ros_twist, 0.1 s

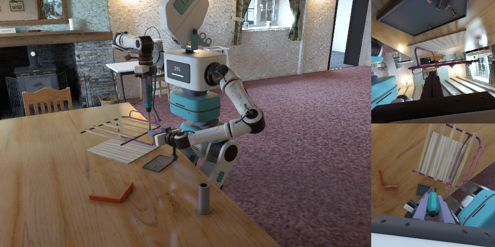R 362 60 1059, 0 0 -100, -87 -50 0, 28. L 361 71 897, 1 -99 -16, 100 1 0, 0. Base. Camera 1086 1335 1477, -56 -76 -35, -80 60 -2

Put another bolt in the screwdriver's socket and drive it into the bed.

right_twist: {linear: {x: 0.000, y: 0.000, z: 0.000}, angular: {x: 0.00, y: 0.00, z: 0.00}}
right_gripper: {position: 0.000}
left_twist: {linear: {x: 0.000, y: 0.000, z: 0.000}, angular: {x: 0.00, y: 0.00, z: 0.00}}
left_gripper: {position: 0.000}
cmd_vel: {linear: {x: 0.000, y: 0.000}, angular: {z: 0.00}}
